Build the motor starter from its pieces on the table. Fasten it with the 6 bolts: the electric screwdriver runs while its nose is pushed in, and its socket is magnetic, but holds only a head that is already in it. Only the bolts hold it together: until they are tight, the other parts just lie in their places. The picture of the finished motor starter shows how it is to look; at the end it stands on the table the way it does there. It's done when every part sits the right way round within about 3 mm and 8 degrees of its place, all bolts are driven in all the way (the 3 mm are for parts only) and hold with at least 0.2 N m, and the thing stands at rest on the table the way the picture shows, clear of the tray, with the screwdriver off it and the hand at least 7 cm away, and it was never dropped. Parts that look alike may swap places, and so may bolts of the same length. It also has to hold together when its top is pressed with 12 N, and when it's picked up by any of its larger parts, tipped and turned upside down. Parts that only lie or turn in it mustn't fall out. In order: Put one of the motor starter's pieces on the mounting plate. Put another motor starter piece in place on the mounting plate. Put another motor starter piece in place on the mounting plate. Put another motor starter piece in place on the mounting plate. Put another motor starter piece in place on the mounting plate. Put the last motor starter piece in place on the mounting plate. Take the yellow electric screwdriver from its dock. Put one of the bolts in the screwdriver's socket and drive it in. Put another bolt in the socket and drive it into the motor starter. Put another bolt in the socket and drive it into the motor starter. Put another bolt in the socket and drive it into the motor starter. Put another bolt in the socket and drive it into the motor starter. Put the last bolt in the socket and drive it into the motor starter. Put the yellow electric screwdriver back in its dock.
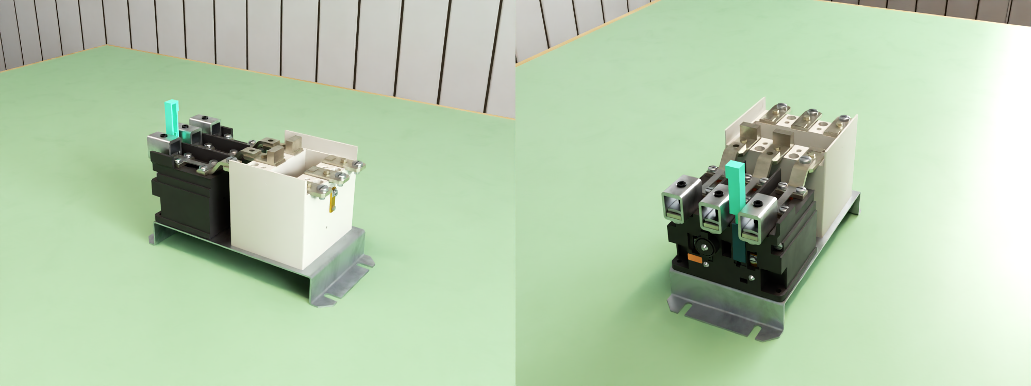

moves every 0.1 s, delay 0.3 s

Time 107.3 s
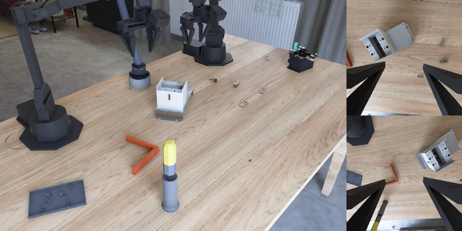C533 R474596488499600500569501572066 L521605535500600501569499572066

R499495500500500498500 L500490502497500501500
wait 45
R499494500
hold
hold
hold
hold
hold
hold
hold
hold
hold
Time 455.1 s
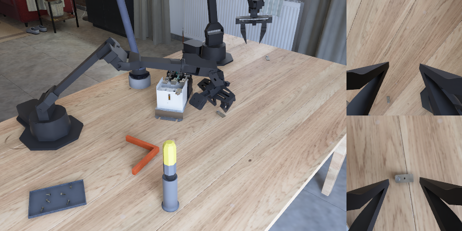C533 R544659506524591533568508427053 L587622583510599493404512527053

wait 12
R504492504501500498500
R504494505501500499497
R505496506502500500507
R506498509503499500500
R507498509503499500500
R507497509
R506495507502500499500
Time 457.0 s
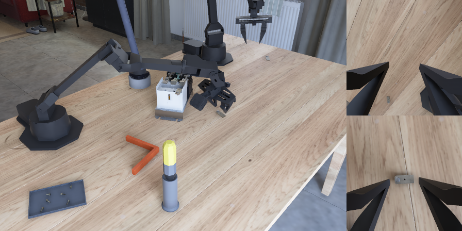C533 R544661507523591534568510427050 L587622583510599493404512527053

hold
hold
hold
hold
hold
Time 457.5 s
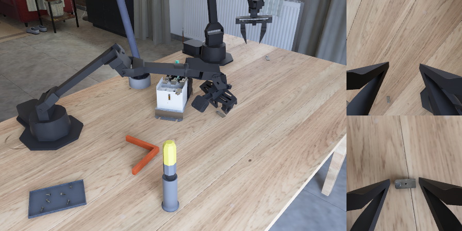C533 R545663508521591535568512428050 L587622583510599493404512527053

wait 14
R504491502
R505493500
R505497499
R504501499501500498460
R503500499501500498460
R503498499500500498460
R502497499500500499461
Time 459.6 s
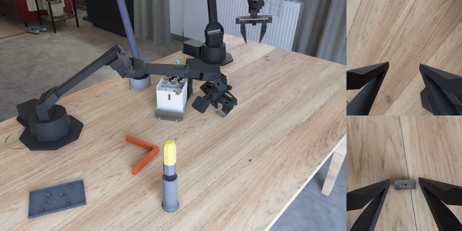C533 R545664508521591536568513428050 L587622583510599493404512527053

hold
hold
hold
R502499494499501499500
hold
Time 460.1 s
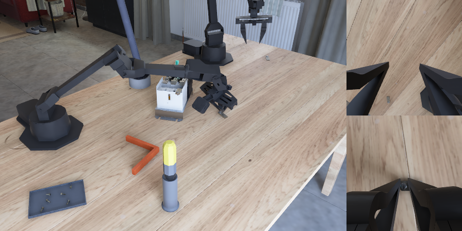C533 R546664510521590537569513429010 L587622583510599493404512527053

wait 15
R501499494499501499540
R501499494499501499540
R501499494499501500540
R500499496499500500536
hold
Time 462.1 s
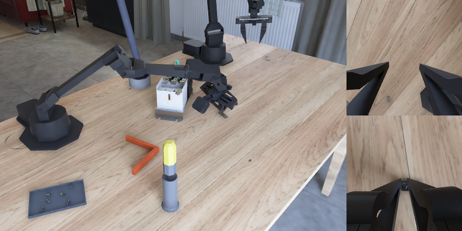C533 R546664509522590537568512428019 L587622583510599493404512527053

hold
hold
hold
hold
R503488490499501498500
